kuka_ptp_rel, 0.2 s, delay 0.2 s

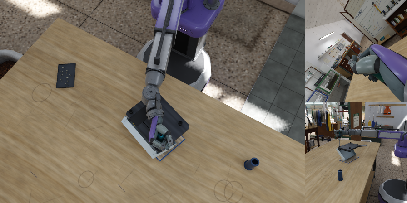R joints -20 94 172 83 -25 8, 799 407 351, 13 99 1, 99 -13 1, 0, tips 37 65 101, 19 32 74, 5 29 74, -8 25 70, -21 28 72. Torso joints 545. Base. Camera 1023 477 1300, -33 -22 -92, -53 85 -2

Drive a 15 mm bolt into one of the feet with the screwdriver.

SET_thumb({thumb_x 0.9, thumb_y 0.1, thumb_z 0.2})
